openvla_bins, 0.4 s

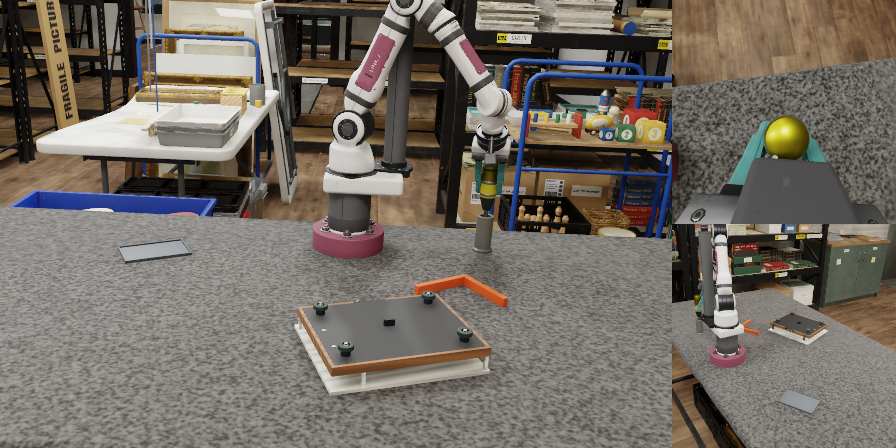R 357 -84 1665, 11 70 70, 96 12 -27, 36. Camera 608, 4 -94 -33

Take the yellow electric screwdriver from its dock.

129 81 107 127 130 129 1
